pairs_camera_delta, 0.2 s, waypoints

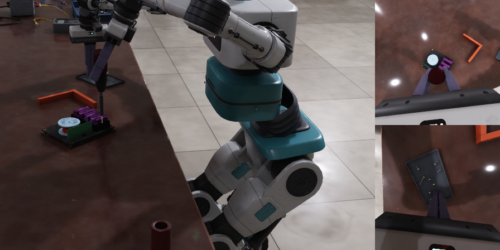R -338 -184 2136, -6 87 48, -95 10 -30, 2. L -245 -141 1655, -46 80 39, 4 -42 91, 38. Base. Camera 758, 4 -91 -42

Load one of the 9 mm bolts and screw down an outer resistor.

R: position x=+0 y=+2 z=+1 rotation rx=+0.0 ry=+0.1 rz=+0.0 grip=-2 | L: position x=-1 y=+0 z=-1 rotation rx=+0.1 ry=+0.0 rz=-0.1 grip=-12
